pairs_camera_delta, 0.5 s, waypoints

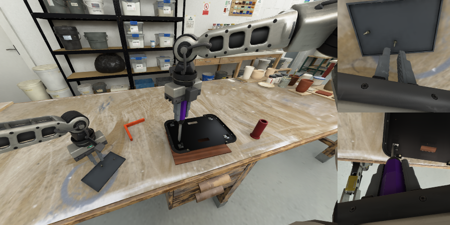R 45 9 411, 0 82 57, 82 -33 47, 29. L -301 200 491, 0 82 58, -67 43 -61, 15. Base. Head -20 35. Camera 486, 0 -82 -57

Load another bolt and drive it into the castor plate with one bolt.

R: position x=+0 y=+7 z=+4 grip=-28 | L: position x=+0 y=+6 z=+3 rotation rx=+0.0 ry=-4.1 rz=-2.9 grip=-5 | base forward=+0 left=+0 turn_left=+0.0 | head pan=+0.1 tilt=+0.0
